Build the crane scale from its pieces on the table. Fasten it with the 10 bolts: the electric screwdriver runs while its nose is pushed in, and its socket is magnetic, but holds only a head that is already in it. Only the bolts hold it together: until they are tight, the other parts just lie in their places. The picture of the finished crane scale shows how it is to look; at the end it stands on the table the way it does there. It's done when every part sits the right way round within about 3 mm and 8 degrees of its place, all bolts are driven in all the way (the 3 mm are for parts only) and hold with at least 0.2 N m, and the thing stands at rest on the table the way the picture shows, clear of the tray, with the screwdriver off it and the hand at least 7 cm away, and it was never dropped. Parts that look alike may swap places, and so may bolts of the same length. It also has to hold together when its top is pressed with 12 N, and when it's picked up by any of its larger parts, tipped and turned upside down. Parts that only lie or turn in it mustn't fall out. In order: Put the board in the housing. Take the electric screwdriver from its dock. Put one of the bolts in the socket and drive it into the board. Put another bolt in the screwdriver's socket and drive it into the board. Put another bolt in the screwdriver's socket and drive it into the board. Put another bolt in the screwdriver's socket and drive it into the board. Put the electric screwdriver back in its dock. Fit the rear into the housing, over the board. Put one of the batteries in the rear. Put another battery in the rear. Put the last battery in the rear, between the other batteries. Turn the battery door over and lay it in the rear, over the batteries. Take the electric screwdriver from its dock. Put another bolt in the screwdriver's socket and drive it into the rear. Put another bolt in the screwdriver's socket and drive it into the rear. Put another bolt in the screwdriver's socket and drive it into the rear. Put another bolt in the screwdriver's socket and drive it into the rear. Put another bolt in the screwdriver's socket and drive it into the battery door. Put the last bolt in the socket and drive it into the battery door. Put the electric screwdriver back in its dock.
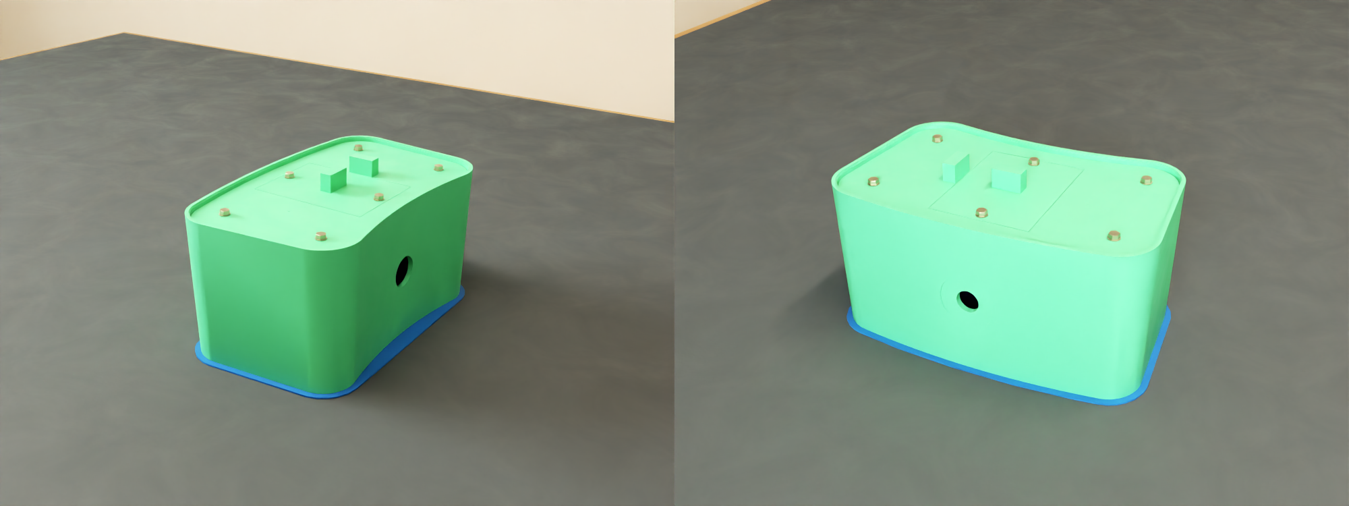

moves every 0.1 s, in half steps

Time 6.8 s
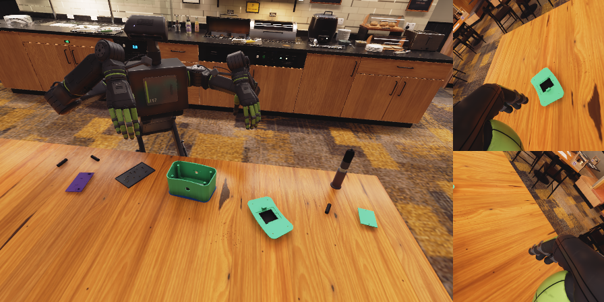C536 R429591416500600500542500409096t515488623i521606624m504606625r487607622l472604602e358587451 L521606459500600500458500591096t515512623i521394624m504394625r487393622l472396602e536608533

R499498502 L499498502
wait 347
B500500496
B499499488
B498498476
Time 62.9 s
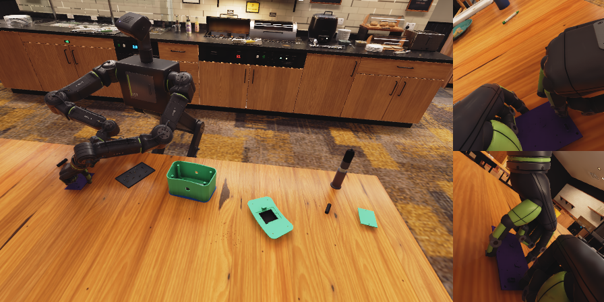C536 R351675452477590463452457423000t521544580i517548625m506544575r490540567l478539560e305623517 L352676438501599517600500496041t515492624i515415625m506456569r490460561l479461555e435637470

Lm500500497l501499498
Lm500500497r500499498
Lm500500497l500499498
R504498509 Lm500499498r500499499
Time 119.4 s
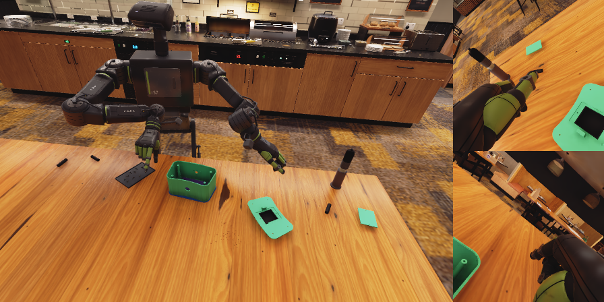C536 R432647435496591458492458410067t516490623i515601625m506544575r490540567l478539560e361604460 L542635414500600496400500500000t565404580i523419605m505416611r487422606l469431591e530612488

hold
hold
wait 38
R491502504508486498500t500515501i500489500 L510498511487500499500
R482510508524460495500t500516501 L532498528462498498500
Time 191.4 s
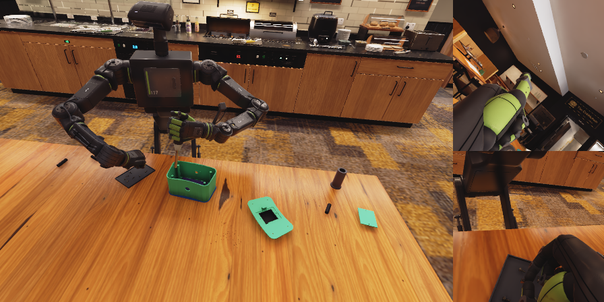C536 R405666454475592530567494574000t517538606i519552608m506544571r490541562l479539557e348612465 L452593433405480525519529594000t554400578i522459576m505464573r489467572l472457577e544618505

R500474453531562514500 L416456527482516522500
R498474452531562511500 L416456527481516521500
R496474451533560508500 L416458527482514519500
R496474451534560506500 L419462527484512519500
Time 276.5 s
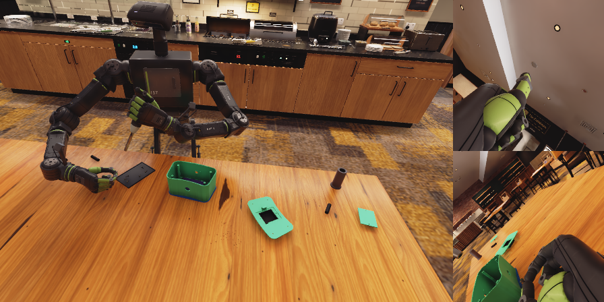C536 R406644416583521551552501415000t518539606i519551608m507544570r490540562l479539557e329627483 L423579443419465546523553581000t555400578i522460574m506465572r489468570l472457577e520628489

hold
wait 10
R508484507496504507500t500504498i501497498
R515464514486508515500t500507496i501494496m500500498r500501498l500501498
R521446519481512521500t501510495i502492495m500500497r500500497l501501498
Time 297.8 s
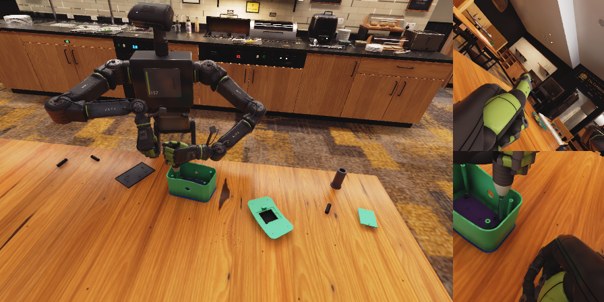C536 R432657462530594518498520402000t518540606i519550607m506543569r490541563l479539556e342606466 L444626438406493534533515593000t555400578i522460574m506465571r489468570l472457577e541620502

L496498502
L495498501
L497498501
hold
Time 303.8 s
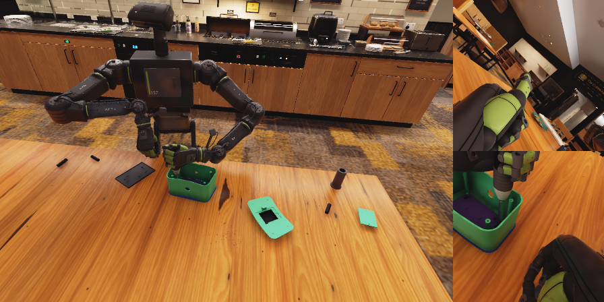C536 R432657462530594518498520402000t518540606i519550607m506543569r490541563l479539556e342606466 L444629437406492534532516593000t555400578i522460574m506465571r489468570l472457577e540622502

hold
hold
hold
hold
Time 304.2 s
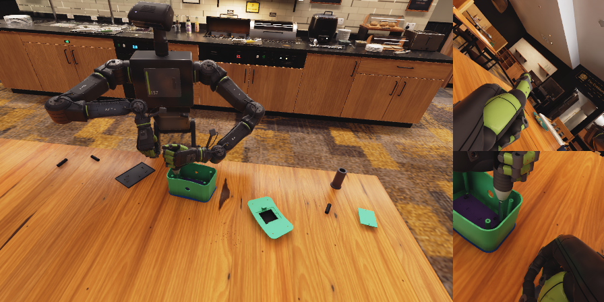C536 R432657462530594518498520402000t518540606i519550607m506543569r490541563l479539556e342606466 L444629437406492534532516593000t555400578i522460574m506465571r489468570l472457577e540622502

hold
Lm499499495
Li500499499m499498499r499498499
L498510503i500500497m500499496r499499497
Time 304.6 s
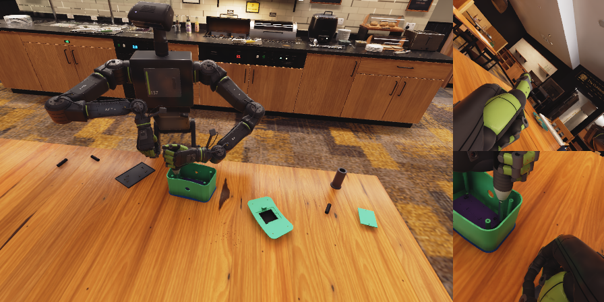C536 R432657462530594518498520402000t518540606i519550607m506543569r490541563l479539556e342606466 L444629437406492534532516593000t555400578i522460574m505465572r489468570l472456577e540622502

hold
Lm500499495
hold
hold
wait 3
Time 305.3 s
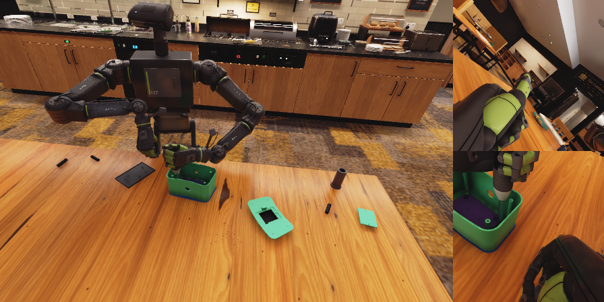C536 R432657462530594518498520402000t518540606i519550607m506543569r490541563l479539556e342606466 L444629438406493534532516593000t555400578i522460574m506466571r489468570l472457577e540622502

L499506502503500502500
L499500502503500499500
L499470502
L497430501502500501500t502501500
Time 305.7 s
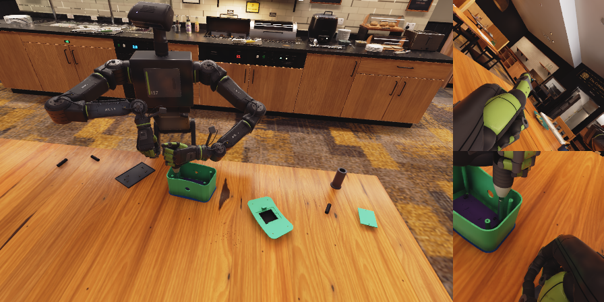C536 R432657462530594519498520402000t518540606i519550607m506543569r490541563l479539556e342606466 L443624437406493534532515593000t555400578i522461574m505466571r489468570l472456577e541620502

L499394502499500502500t505502501
L501386503
L498414503
L499462502
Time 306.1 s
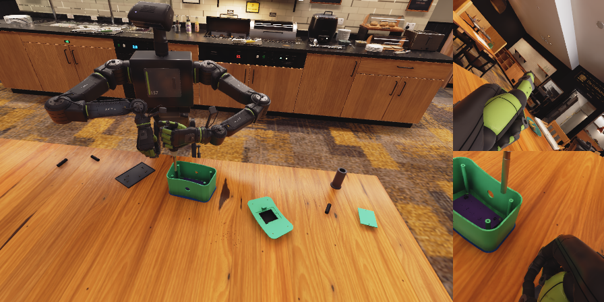C536 R432657462530594518498520402000t518540606i519550607m506543569r490541563l479539556e342606466 L443605437406493534532515593000t559402579i522461573m505466571r489468570l472456577e544609501

L499492502
hold
L499496502r500499497
hold
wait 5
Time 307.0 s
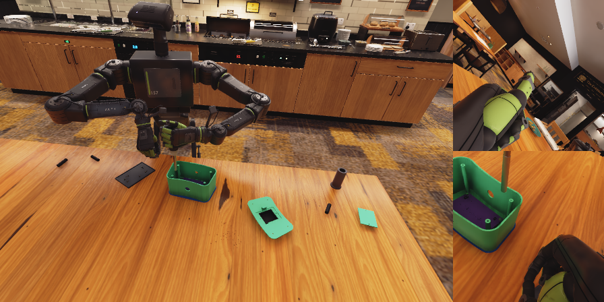C536 R432657462530594518498520402000t518540606i519550607m506543569r490541563l479539556e342606466 L444605437406493534532515593000t560402579i522461573m505466571r489468570l472456577e544609501

hold
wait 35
L512490503498496499500
L533480503498490499500
L558480504498482499500
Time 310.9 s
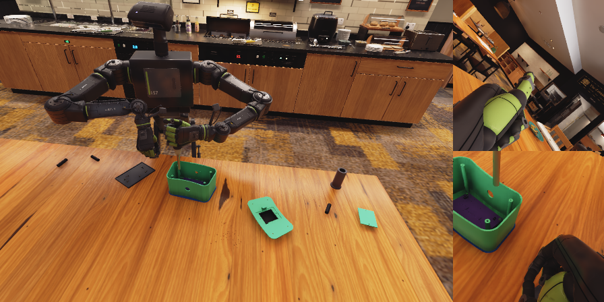C536 R432657462530594518498520402000t518540606i519550607m506543569r490541563l479539556e342606466 L447603437405493530529516595000t560402579i522461573m505466571r489468570l472456577e546608504

L583488505498476499500
L597496504501470498500
L601496502501470498500
L599496501498470499500
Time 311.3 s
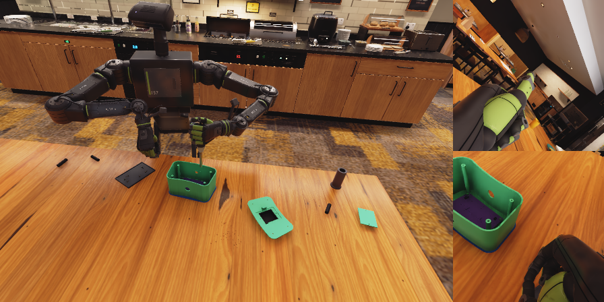C536 R432657462530594518498520402000t518540606i519550607m506543569r490541563l479539556e342606466 L470602436400493506505515599000t560402579i522461573m505466571r489468570l472456577e556606520

L599496501498470499500
L601494502500470500500
L599492501500470500500
L599494501498470499500
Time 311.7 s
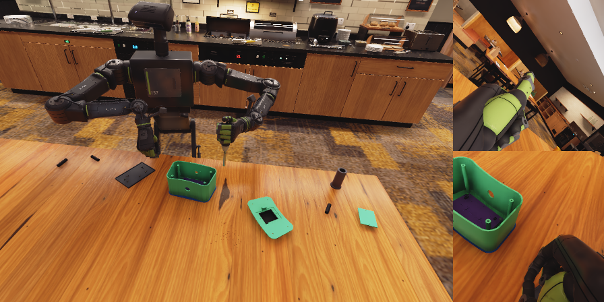C536 R432657462530594518498520402000t518540606i519550607m506543569r490541563l479539556e342606466 L490601435401493486485515598000t560402579i522461573m505466571r489468570l472456577e561603535

L599498501498470499500
L601500502500468500500
L599498505500468500500
L597496504501470498500
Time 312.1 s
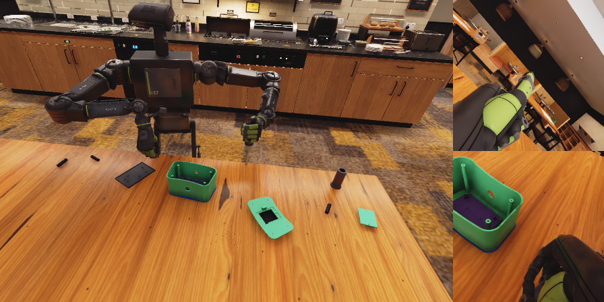C536 R432657462530594518498520402000t518540606i519550607m506543569r490541563l479539556e342606466 L517602434409492460459516590000t560402579i522461573m505466571r489468570l472456577e563598546

L597496501499470497500
L598498500498470499500
L597500497500468500500
L596500499500468500500
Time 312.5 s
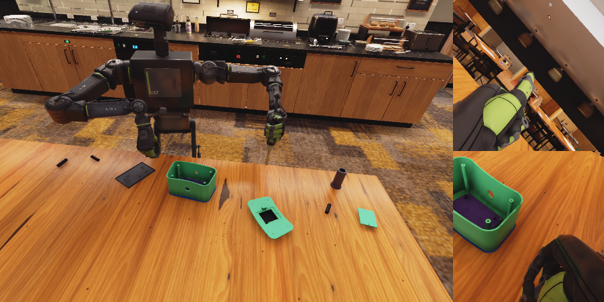C536 R432657462530594518498520402000t518540606i519550607m506543569r490541563l479539556e342606466 L537602433419492442441516579000t560402579i522461573m505466571r489468570l472456577e563593552

L597500501501470498500i500500497
L597496501501470498500
L593494499500468500500r500499497
L592496501500468500500
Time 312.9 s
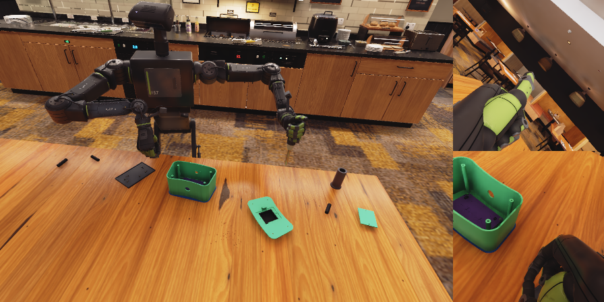C536 R432657462530594518498520402000t518540606i519550607m506543569r490541563l479539556e342606466 L562602432437492423423516561000t560402579i522461573m505466571r489468569l472457577e563590554

L592498501501468498500
L594496502501468498500
L593496499500468500500
L594496498500468500500
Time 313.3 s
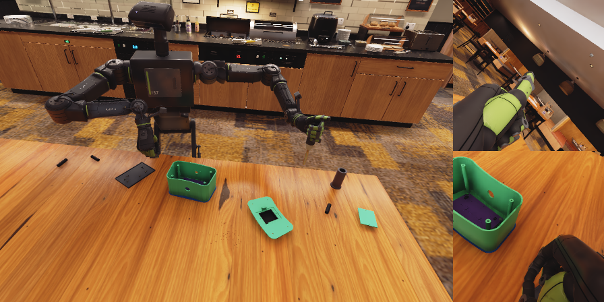C536 R432657462530594518498520402000t518540606i519550607m506543569r490541563l479539556e342606466 L585603431457492410410516541000t560402579i522461573m505466571r489468569l472457577e563591553

L596494499501468498500
L596492499501468498500
L596492499500468500500
L598492500500468500500e497522466
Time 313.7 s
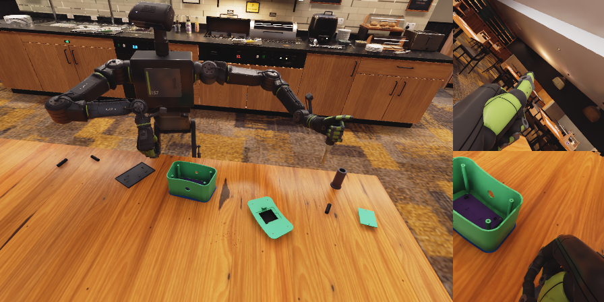C536 R432657462530594518498520402000t518540606i519550607m506543569r490541563l479539556e342606466 L605602430477492403404516522000t560402579i522461573m505466571r489468569l472457577e563596549

L598494500500468500500
L595496496500468500500
L592502494502468501500
L573512494502474501500
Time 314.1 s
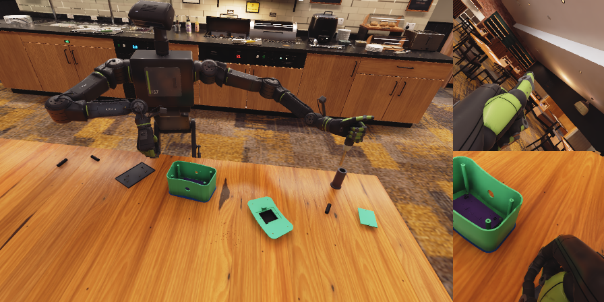C536 R432657462529594518498520402000t518540606i519550607m506543569r490541563l479539556e342605466 L630603429502492400401516496000t560402579i522461573m505466571r489468569l472457577e561603538

L543530498502484501500
L519528500501492498500
L504510500501496498500
hold
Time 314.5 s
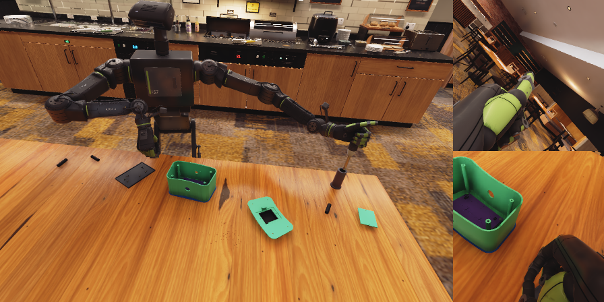C536 R432657462530594518498520402000t518540606i519550607m506543569r490541563l479539556e342605466 L635608429508492401402517491000t560402579i522461573m505466571r489468569l472457577e559607531

hold
L495496501502500501500
hold
L496498502503498502500
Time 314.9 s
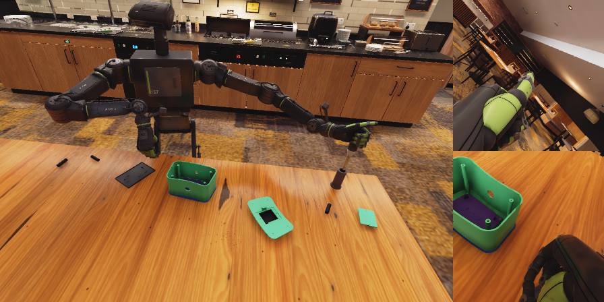C536 R432657462530594518498520402000t518540606i519550607m506543569r490541563l479539556e342605466 L634608428508493401402516491000t560402579i522461573m505466571r489468569l472457577e559607531

L496502502
L496504502502500501500
L496504502
L496504502
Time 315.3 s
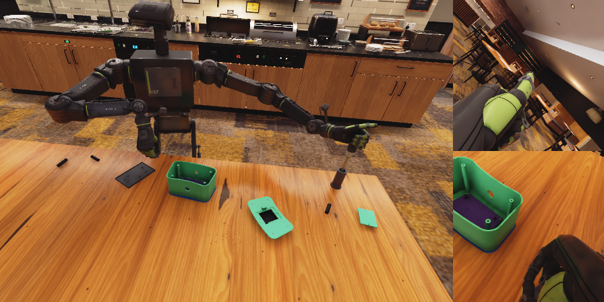C536 R432657462530594518498520402000t518540606i519550607m506543569r490541563l479539556e342605466 L634610429508494401402515491000t560402579i522461573m505466571r489468569l472457577e559608531

L496506502
L496506502
L496506502
L495506501
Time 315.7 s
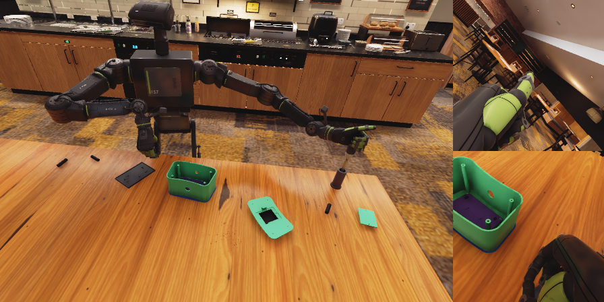C536 R432657462530594518498520402000t518540606i519550607m506543569r490541563l479539556e342605466 L634613428508494401402515491000t560402579i522461573m505466571r489468569l472457577e558608530

L495506501
L497504501
L499504502
L496506502
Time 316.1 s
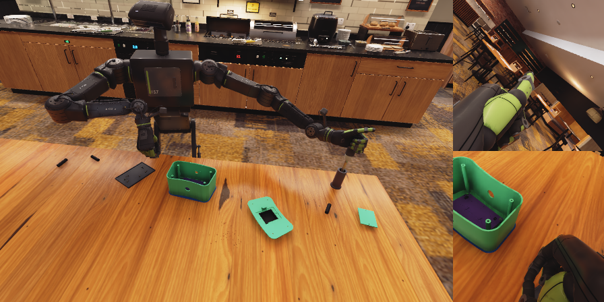C536 R432657462530594518498520402000t518540606i519550607m506543569r490541563l479539556e342605466 L634615428508494401402515491000t560402579i522461573m505466571r489468569l472457577e558609529

L496506502
L496506502
L496506502
L495506501
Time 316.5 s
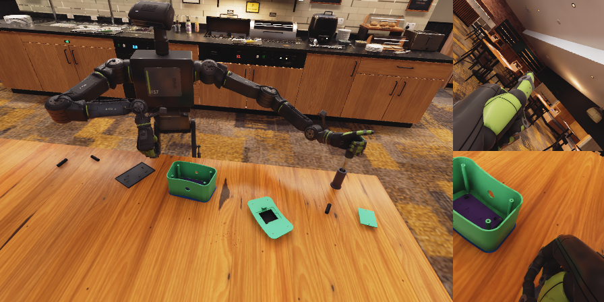C536 R432657462530594518498520402000t518540606i519550607m506543569r490541563l479539556e342605466 L634618428508494401402515491000t560402579i522461573m505466571r489468569l472457577e557610528

L496506502
L498506503
L498506503
L496506502
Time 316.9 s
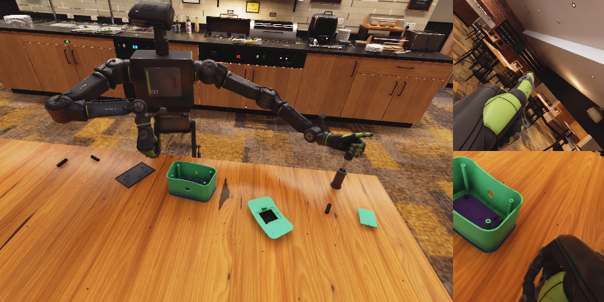C536 R432657462530594518498520402000t518540606i519550607m506543569r490541563l479539556e342605466 L634620428508494401402515491000t560402579i522461573m505466571r489468569l472457577e557611527

L496506502
L496506502
L496504502
L496504502
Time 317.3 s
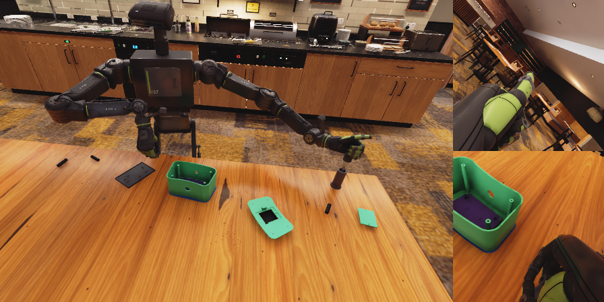C536 R432657462530594518498520402000t518540606i519550607m506543569r490541563l479539556e342605466 L634623428508494401402515491000t560402579i522461573m505466571r489468569l472457577e556612526

L496506502
L496506502
L496506502
L496506502
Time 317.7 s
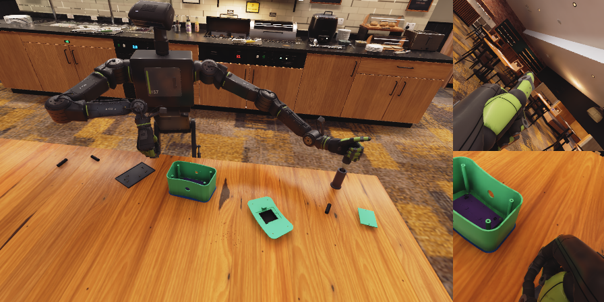C536 R432657462530594518498520402000t518540606i519550607m506543569r490541563l479539556e342605466 L634625428508494401402515491000t560402579i522461573m505466571r489468569l472457577e555613524

L496506502
L496504502
L496504502
L497506501
